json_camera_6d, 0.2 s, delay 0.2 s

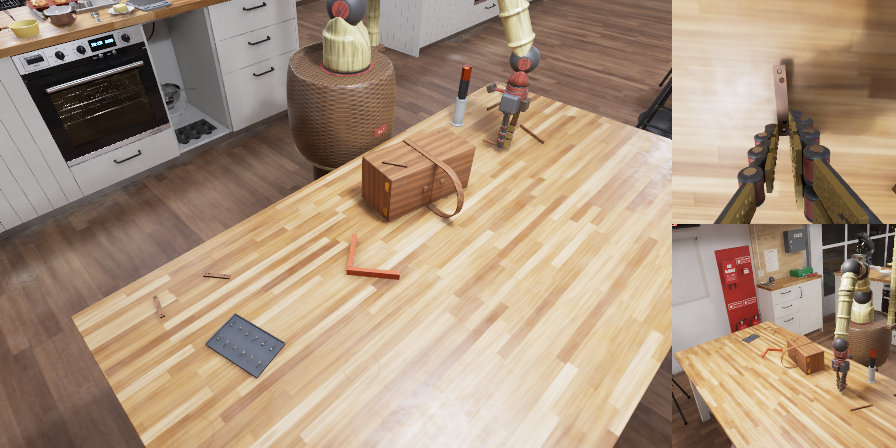R 560 -277 1463, 2 74 67, 66 -52 55, 10. Base. Camera 1587, -2 -74 -67
{"arm": {"position": [0.560, -0.277, 1.463], "rotation": [-0.754, -0.427, 0.500, 0.657, -0.517, 0.549], "gripper": 0.010}, "base": [0.000, 0.000, 0.000]}

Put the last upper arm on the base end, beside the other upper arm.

{"arm": {"position": [0.516, -0.285, 1.393], "rotation": [-0.696, -0.449, 0.561, 0.716, -0.498, 0.489], "gripper": 0.000}, "base": [0.000, 0.000, 0.000]}
